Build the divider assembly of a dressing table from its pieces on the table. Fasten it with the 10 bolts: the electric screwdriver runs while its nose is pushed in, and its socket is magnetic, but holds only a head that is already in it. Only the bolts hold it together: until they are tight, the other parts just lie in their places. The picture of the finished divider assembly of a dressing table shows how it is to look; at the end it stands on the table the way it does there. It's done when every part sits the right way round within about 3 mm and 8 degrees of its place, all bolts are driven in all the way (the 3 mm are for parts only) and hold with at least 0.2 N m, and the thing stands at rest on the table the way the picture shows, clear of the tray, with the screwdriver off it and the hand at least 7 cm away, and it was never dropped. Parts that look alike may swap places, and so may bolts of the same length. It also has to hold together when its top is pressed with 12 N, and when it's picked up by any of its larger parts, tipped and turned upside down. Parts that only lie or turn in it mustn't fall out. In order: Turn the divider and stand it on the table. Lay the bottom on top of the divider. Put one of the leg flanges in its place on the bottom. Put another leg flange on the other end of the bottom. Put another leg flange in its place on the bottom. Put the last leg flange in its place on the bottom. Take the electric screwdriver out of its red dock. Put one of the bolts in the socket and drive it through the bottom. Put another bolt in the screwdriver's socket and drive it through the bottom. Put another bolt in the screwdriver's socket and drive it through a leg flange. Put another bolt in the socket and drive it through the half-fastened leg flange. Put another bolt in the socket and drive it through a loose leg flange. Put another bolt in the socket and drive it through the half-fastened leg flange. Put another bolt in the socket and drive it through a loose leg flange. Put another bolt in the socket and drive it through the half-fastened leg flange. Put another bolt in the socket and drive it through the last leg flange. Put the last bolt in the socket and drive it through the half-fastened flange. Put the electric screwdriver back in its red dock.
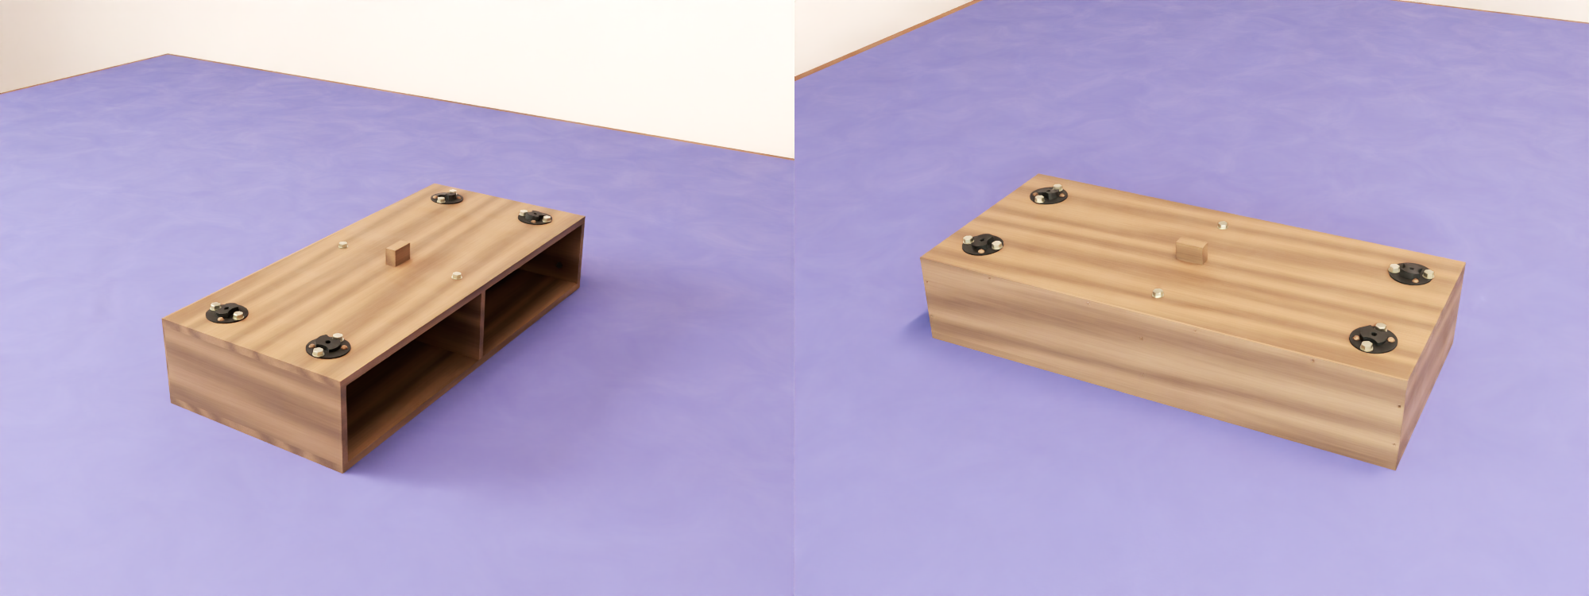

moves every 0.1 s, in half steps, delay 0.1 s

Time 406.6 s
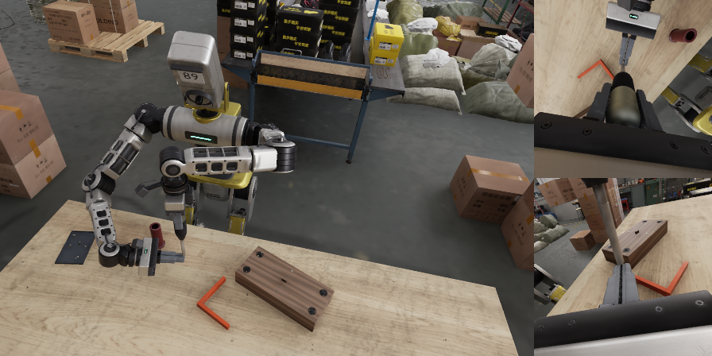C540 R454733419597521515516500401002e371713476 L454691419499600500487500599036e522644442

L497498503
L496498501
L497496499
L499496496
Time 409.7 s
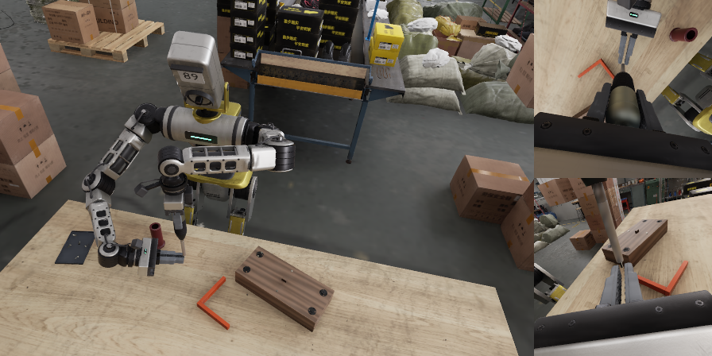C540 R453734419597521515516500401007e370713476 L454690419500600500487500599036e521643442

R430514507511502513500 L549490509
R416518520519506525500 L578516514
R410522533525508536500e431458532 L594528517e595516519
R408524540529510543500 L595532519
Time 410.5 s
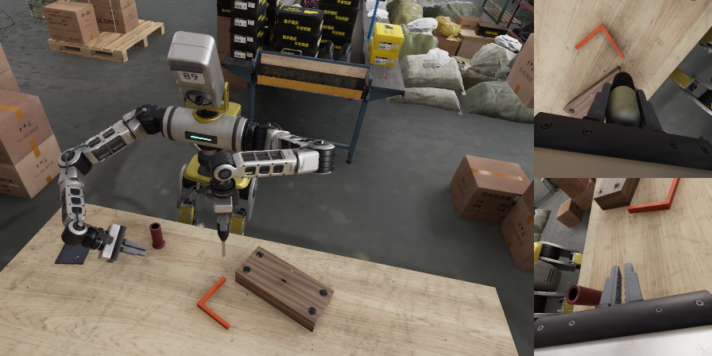C540 R416743430580558515493534406007e349699488 L487698425499600499487500599036e552649450

R403522539524524545500 L577536514
R403522537522524545500 L556538509
R401522538519526544500 L531538504502500499500
R401522540517530543500 L511530502
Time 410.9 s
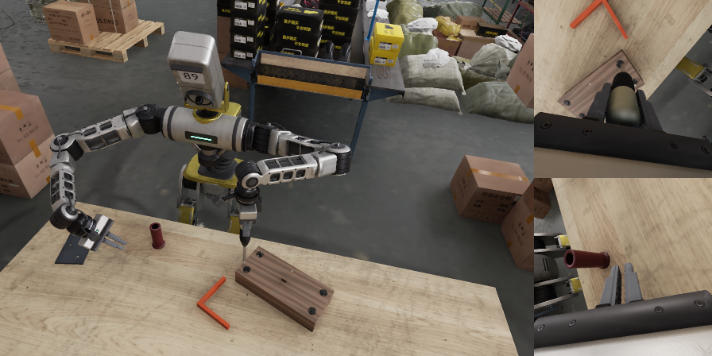C540 R395747439559579514463542417007e340691497 L502706427499600500487500599036e566656459

R401520540515532544500e477468546 L503514501
R403520539512532542500
R401520538508532544500
R399520538506534544500
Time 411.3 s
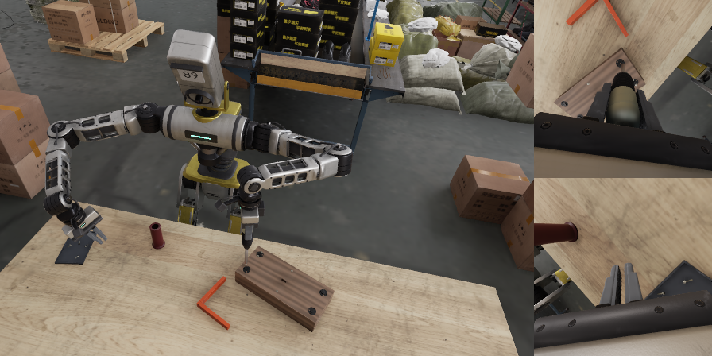C540 R374752447534593511433532434007e335685507 L503710428500600500487500599036e567658459

R400516540504536543500
R405520538501534540500
R420528531499528534500
R441536524498522526500
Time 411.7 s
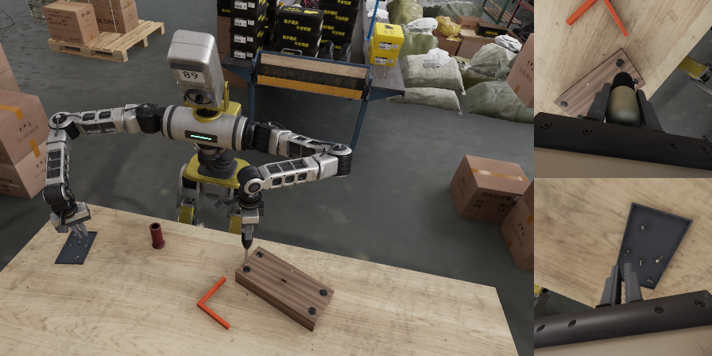C540 R352757455506600507411509455007e332682517 L503710428500600500487500599036e567658459

R468538513498512513500
R489532506
R498516501
R500504500500500500500
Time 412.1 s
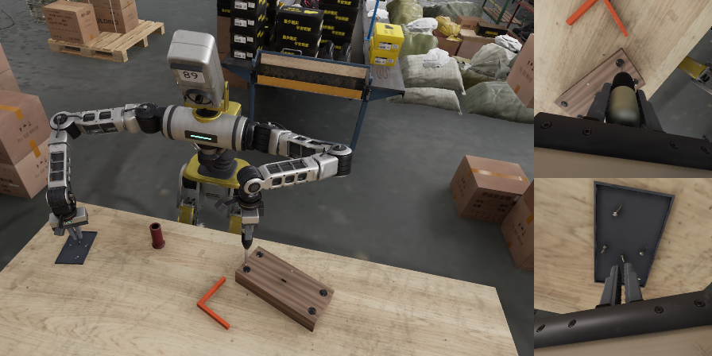C540 R346764458498600506408501461007e332683520 L503709427500600500487500599036e567658459

hold
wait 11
L497502499
L493510498
L493516498
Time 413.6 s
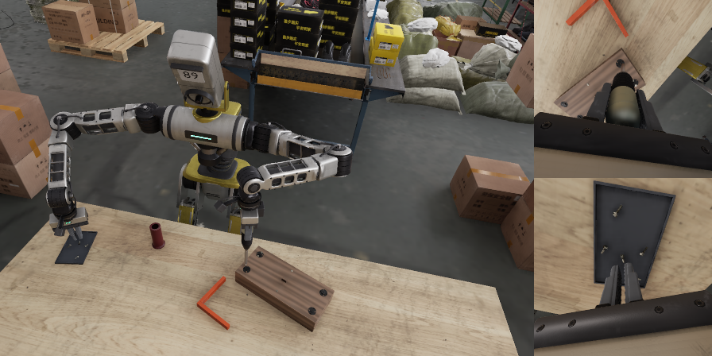C540 R346764458498600506408501462007e332683520 L503710427500600500487500599036e567658459

L496514499
L498508501
L500504500
L500502500
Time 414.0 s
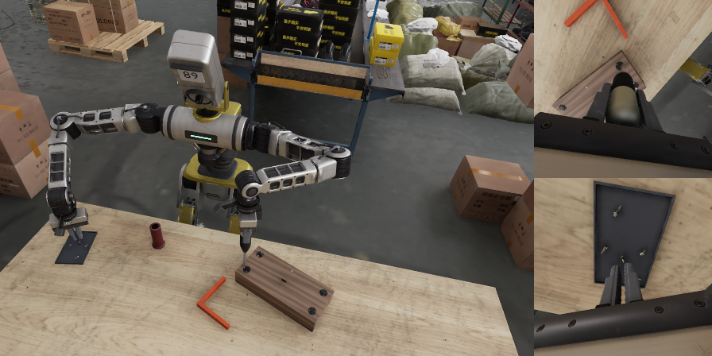C540 R346764458498600506408501462007e332683520 L502713427500600500487500599036e567659458

L500504500
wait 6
L501502497
L501500496
hold
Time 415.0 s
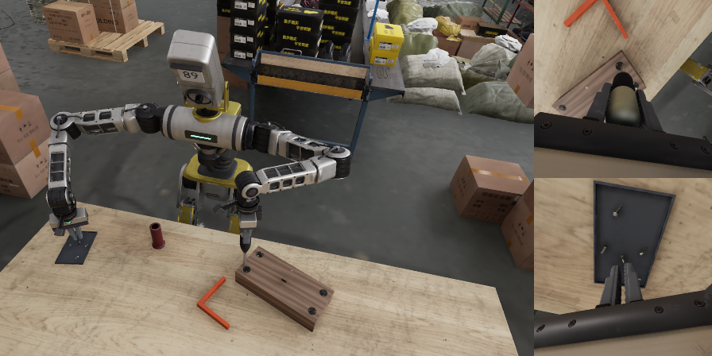C540 R346764458498600506408501462007e332683520 L502713427500600501487499599036e566659458

L499502496
hold
hold
L501498502498500501500
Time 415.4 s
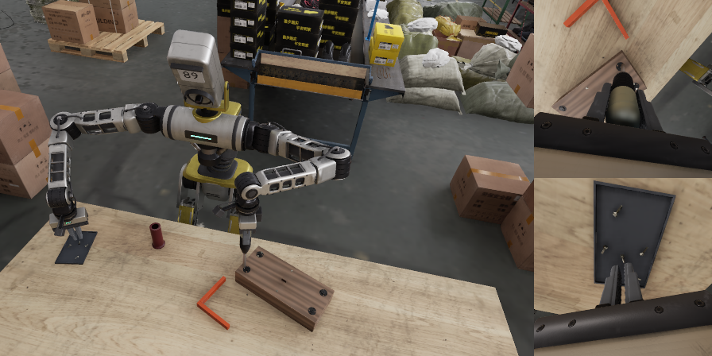C540 R346764458498600506408501461007e332683520 L502714426500600501487499599036e566659458

L501500504
hold
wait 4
L498500501
L498504501
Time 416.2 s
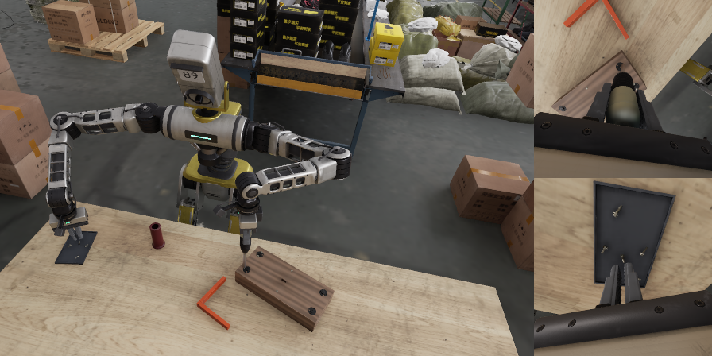C540 R346764458498600506408501462007e332683520 L502714427499600500487500599036e567659458

L501506502
L501506502
L500508500
L500512500
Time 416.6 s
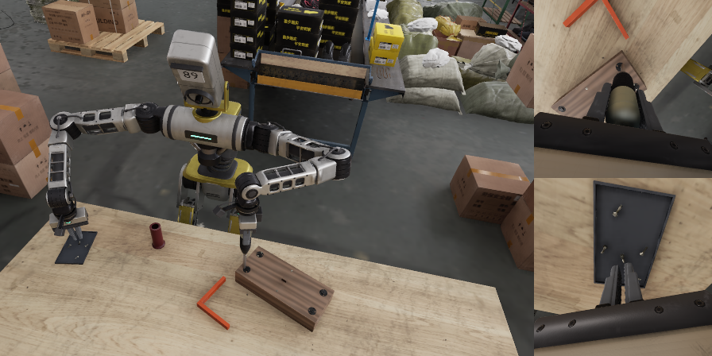C540 R346764458498600506408501462007e332683520 L502715427499600500487500599036e567660458

L500512500
L500512500
hold
hold
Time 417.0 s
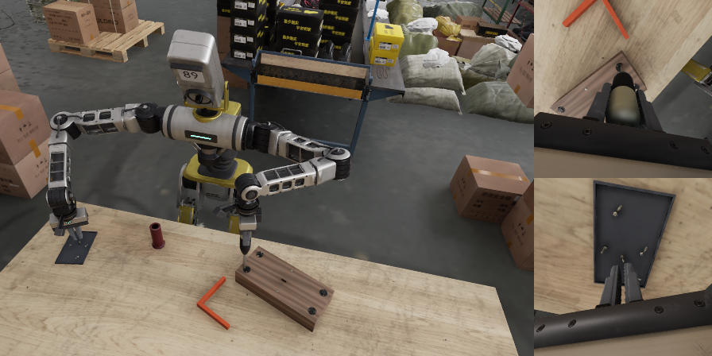C540 R346764458498600506408501462007e332683520 L502716427500600500487500599036e567660458

L500510500
hold
L500512500
hold
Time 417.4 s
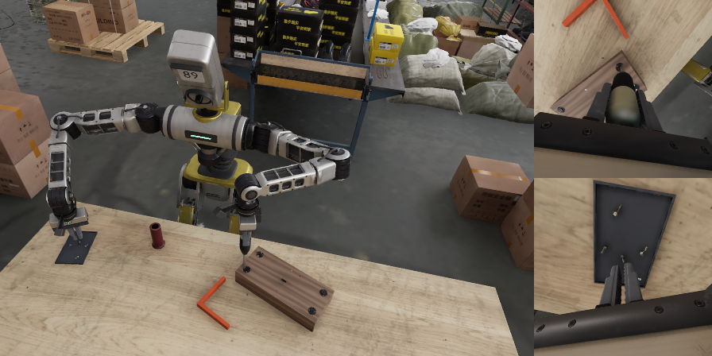C540 R346764458498600506408501462007e332683520 L502716427500600500487500599036e566660458

hold
L502512499
hold
hold
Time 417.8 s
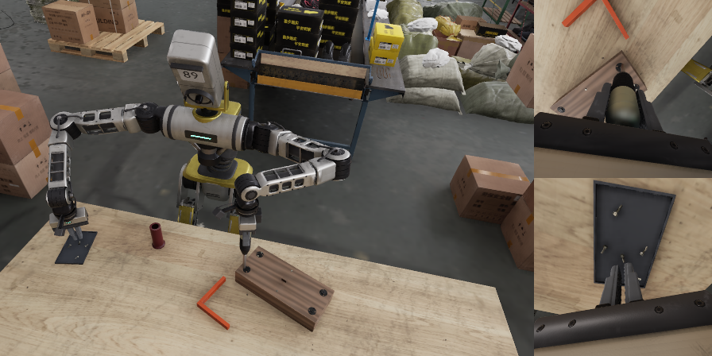C540 R346764458498600506408501462007e332683520 L502716427500600500487500599036e566660458

hold
hold
hold
hold
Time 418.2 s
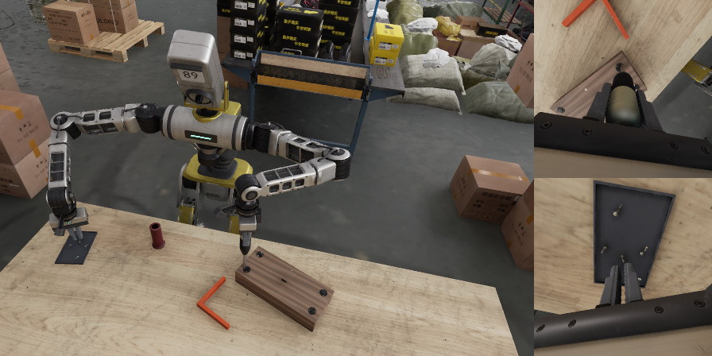C540 R346764458498600506408501462007e332683520 L502716427500600500487500599036e567660458

hold
hold
hold
hold
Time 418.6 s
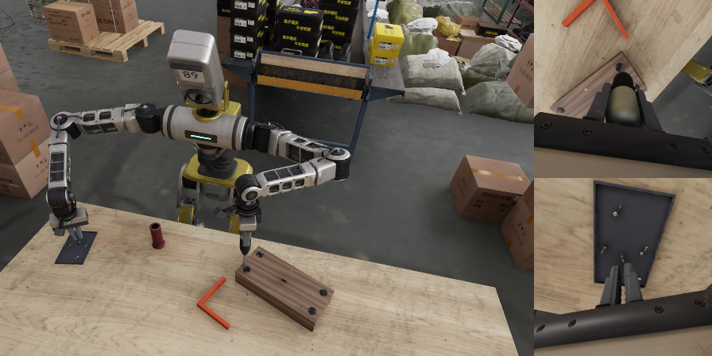C540 R346764458498600506408501462007e332683520 L502717427500600500487500599036e567660458

hold
hold
hold
hold
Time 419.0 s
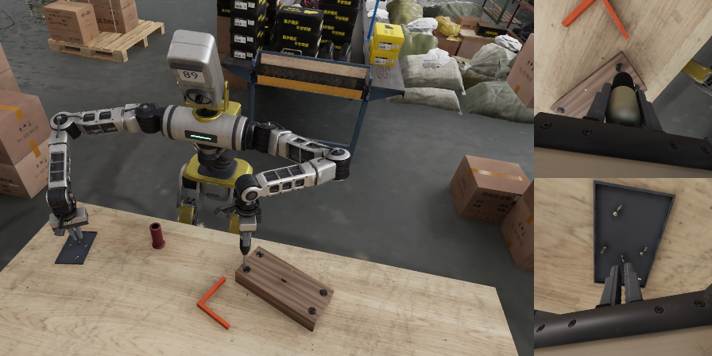C540 R346764458498600506408501462007e332683520 L502717427500600500487500599036e567660458

hold
hold
hold
hold
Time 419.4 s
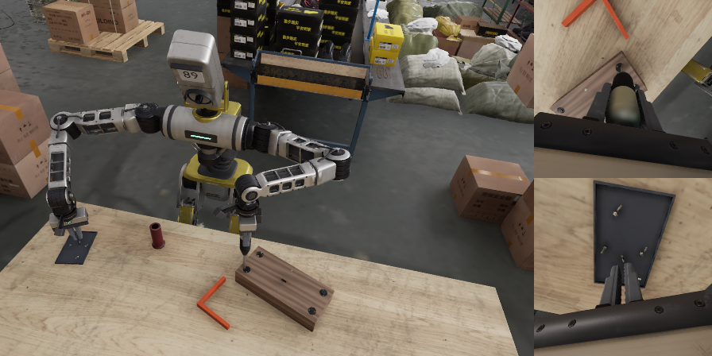C540 R346764458498600506408501462007e332683520 L502717427499600500487500599036e567660458

hold
hold
hold
hold
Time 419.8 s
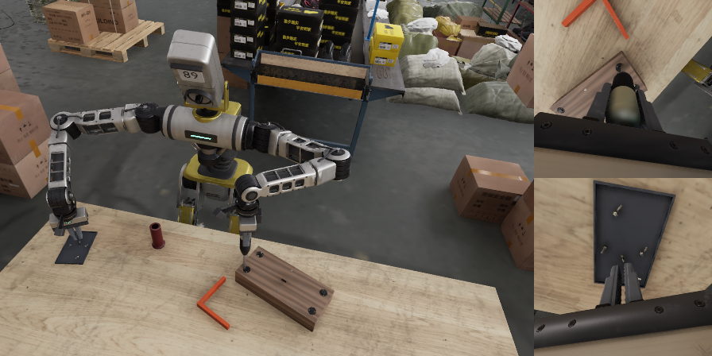C540 R346764458498600506408501462007e332683520 L502717427499600500487500599036e567660458

hold
hold
hold
hold
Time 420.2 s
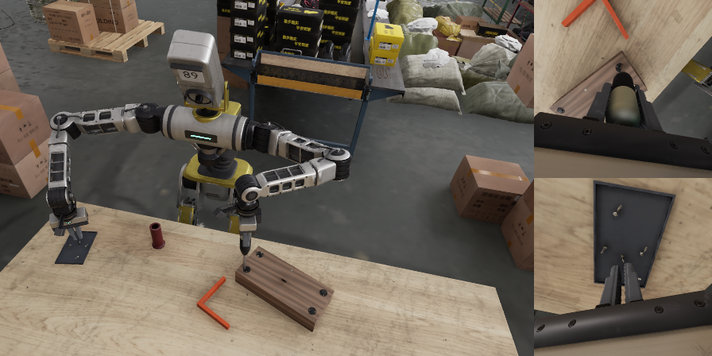C540 R346764458498600506408501462007e332683520 L502717427499600500487500599036e567660458

hold
hold
hold
hold
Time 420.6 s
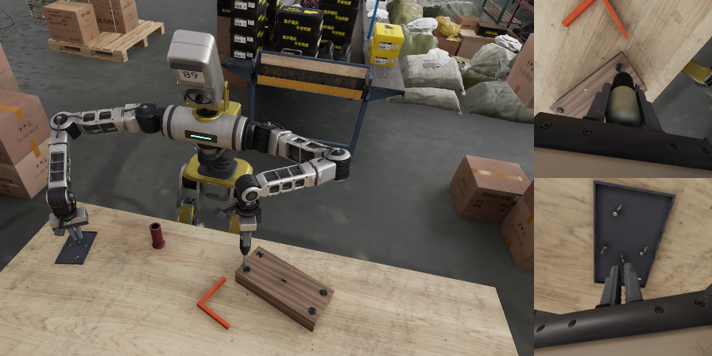C540 R346764458498600506408501462007e332683520 L502717427499600500487500599036e567660458

L500506500
L500502500
L500500500
L500500500
L500500500
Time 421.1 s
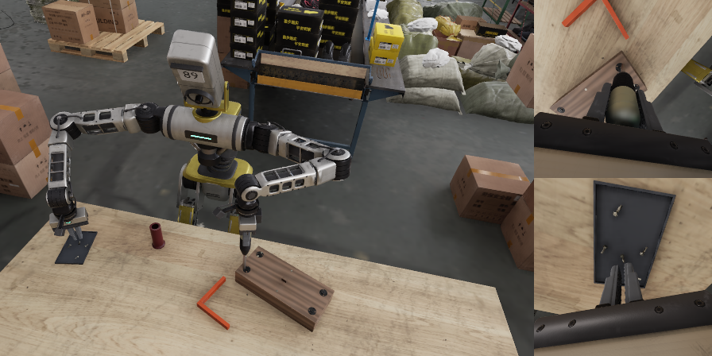C540 R346764458498600506408501462007e332683520 L502716427500600500487500599036e567660458

hold
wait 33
R500502500
R497514499 L496500499501500497500
R497526499 L489500499499500492500
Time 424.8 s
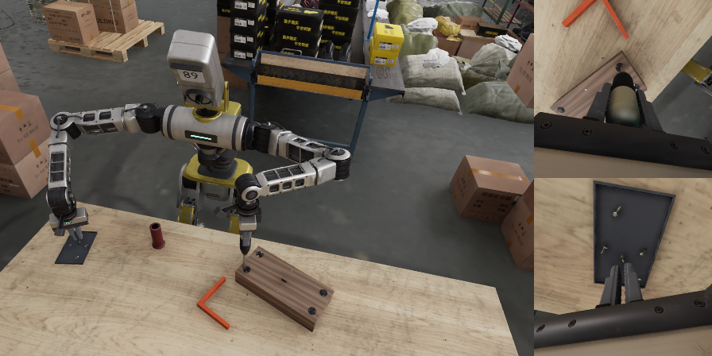C540 R346764458498600506408501462007e332683520 L502716427500600500487500599036e567660458

R497528499 L479502501499500485500
R498522501 L473504501499500479500
R498512501 L468504500499500477500
R500504500500500500493 L468506500499500477500e433476464
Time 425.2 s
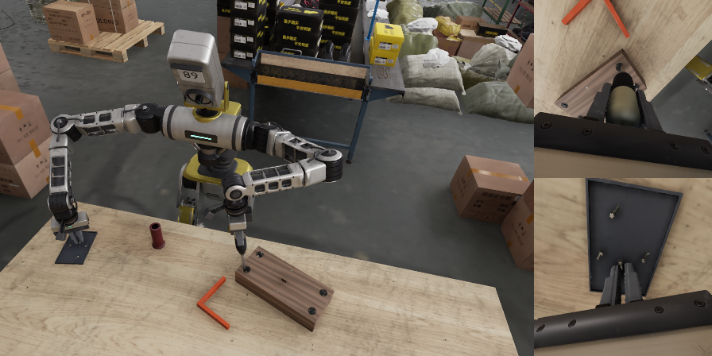C540 R346769458498600507408501462007e332685518 L497716427512599500487502599036e559657452

L468508500499500477500
L470508499499500477500
L475508500499500479500
L479508501499502484500
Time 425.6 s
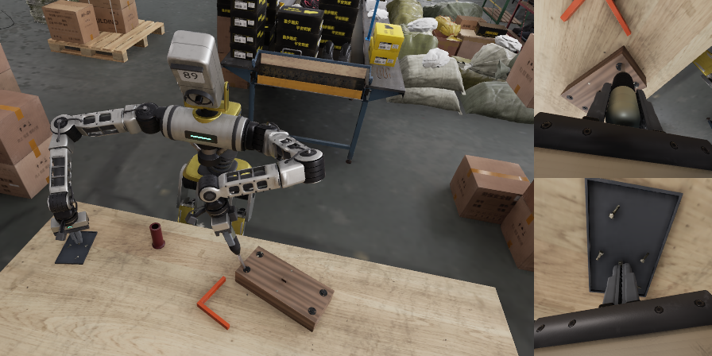C540 R346769458498600506408501462002e332685518 L490718427530596500487504599036e544653444

L485504501501502489500
R500500500 L491498499500500494500
R502484499 L496490499
R508464497499498498500 L498480501499500498500
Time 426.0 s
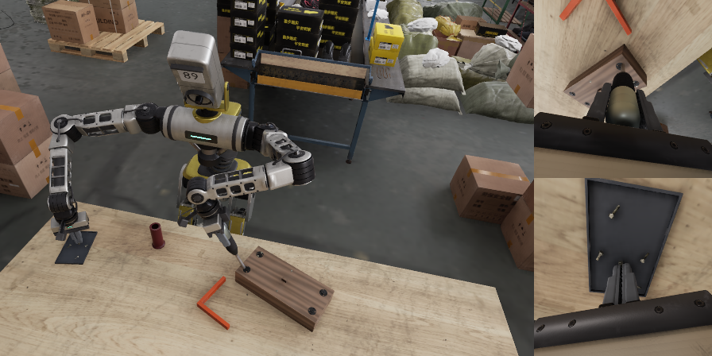C540 R346769458498600507408501462002e332685518 L487718427537593500488505599036e536653441

R533456487502488487500e500484494 L498472501
R566460476503476472500 L498468501
R590470466502468463500 L493462498499498503500
R599478462499466460500 L488456496499496504500
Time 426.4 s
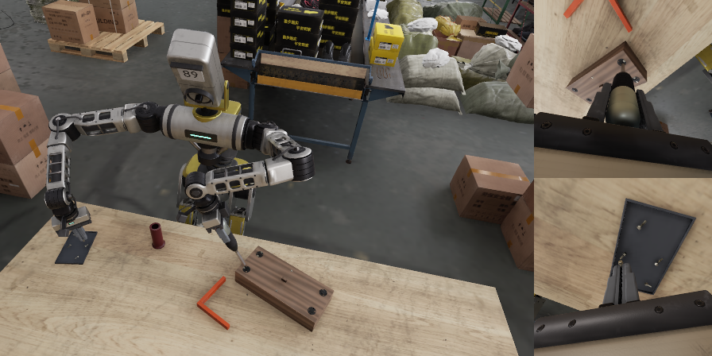C540 R356760454511599508414514451002e332683517 L487713427537593499488505599036e536650442

R601478462497466459500 L472452493496490508500
R602478459494466458500e513512451 L456454489494484513500
R600478460490466457500 L450456489493480517500e479484507
R599476460488468458500 L448456490496478518500
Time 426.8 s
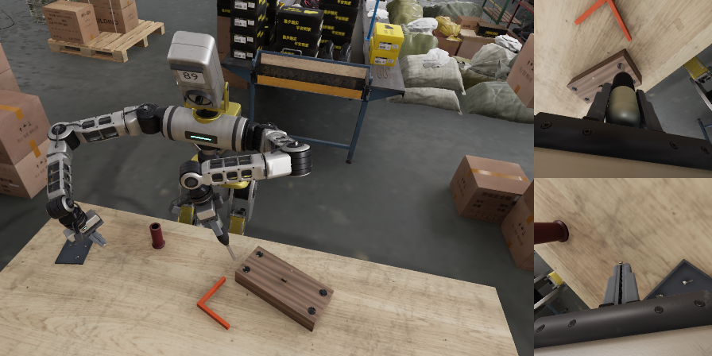C540 R378756445538592512438535430002e335686506 L480704425529596500479507597036e534647443

R601476462485470456500 L446452491496478518500
R602480464485470456500 L446456489495478516500
R601476462481472456500 L447454486495478516500
R599474462479474456500 L446456489496478518500
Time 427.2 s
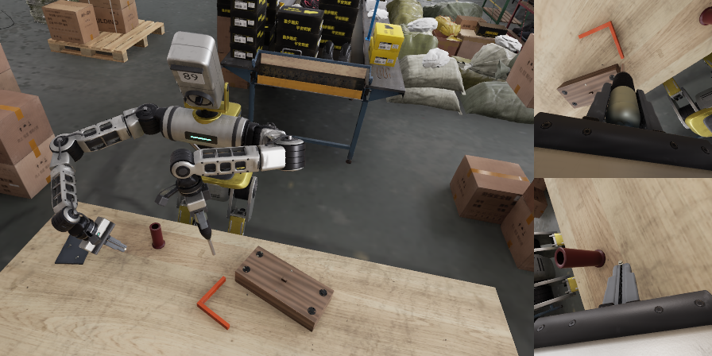C540 R400750437563576515469542415002e340691496 L468694423516599500462506592036e529643444

R597472461477478457500 L448458490498478518500
R597472461475480456500 L454460488499480517500
R597472461473482456500 L463474489498484513500
R597472461473484456500 L470492493499486511500
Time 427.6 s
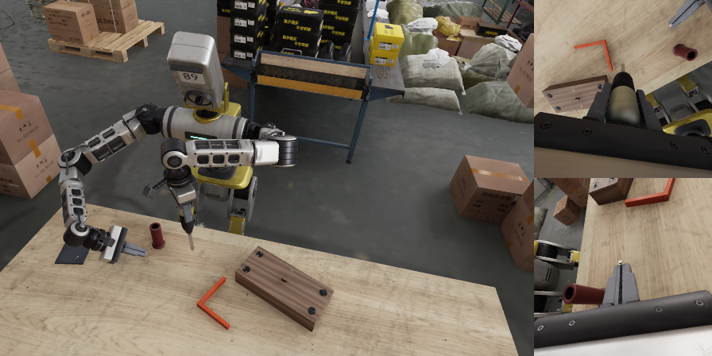C540 R421744429582555515497531405002e349699487 L458685420504600500447502585036e523641444

R596472459471486457500 L482506496500492506500
R595474462471488457500 L493514498
R589472470475492464500
R580472479480496473500
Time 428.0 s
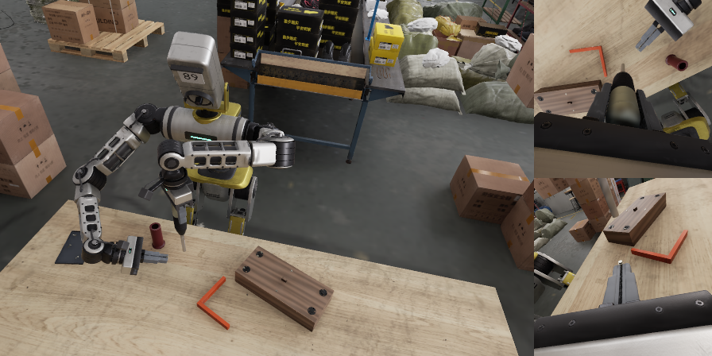C540 R442738420594529516514509401002e362709479 L454687420500600500443500582036e521641443

R558476491489498485500
R539484502 L500498500
R520490504
hold
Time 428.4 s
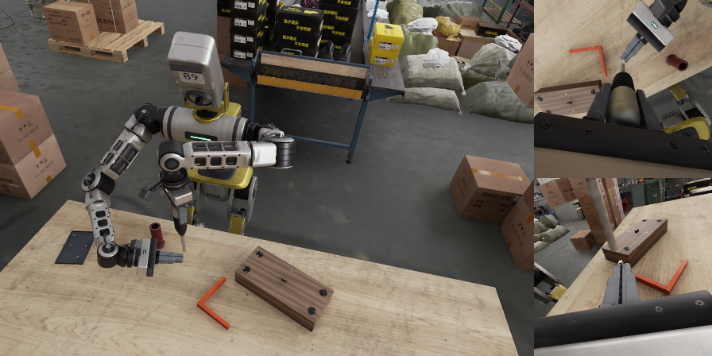C540 R453734419597521515516501401002e370713475 L454687420500600500443500582036e521642443

hold
hold
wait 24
L500498500501496502500
L500500500501484502500
